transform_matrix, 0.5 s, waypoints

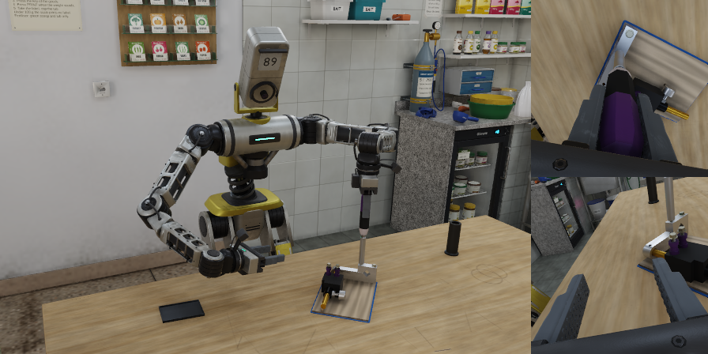R 437 -131 121, -15 98 -13, 99 15 -1, 60. L 508 136 234, 0 0 -100, 86 -52 0, 27. Base. Camera 1633 -761 779, -85 43 -30, 45 90 1
right matrix: -0.011 0.988 -0.154 0.437 0.130 0.154 0.979 -0.131 0.991 -0.009 -0.131 0.121; gripper: 0.060
left matrix: 0.518 0.855 0.000 0.508 0.855 -0.518 0.004 0.136 0.003 -0.002 -1.000 0.234; gripper: 0.027
base: 0.000 0.000 0.000

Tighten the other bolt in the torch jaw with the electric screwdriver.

right matrix: -0.010 0.988 -0.153 0.437 0.131 0.153 0.980 -0.131 0.991 -0.010 -0.131 0.120
left matrix: 0.519 0.855 0.001 0.508 0.855 -0.519 0.000 0.136 0.001 0.001 -1.000 0.228; gripper: 0.000
